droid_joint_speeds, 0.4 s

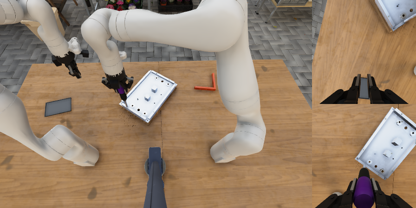R joints 60 35 -5 73 4 72 -65, 312 149 229, 2 1 -100, 0 -100 -1, 31. L joints -51 23 -57 107 21 62 55, 421 379 220, 0 0 -100, -94 -34 0, 15. Camera -94 -2 808, 49 -1 -87, -2 -100 0

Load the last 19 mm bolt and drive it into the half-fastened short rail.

[0.00, 0.00, 0.00, 0.01, 0.00, -0.01, 0.00, 0.99, 0.00, 0.00, 0.00, 0.00, 0.00, 0.00, 0.00, 0.82]
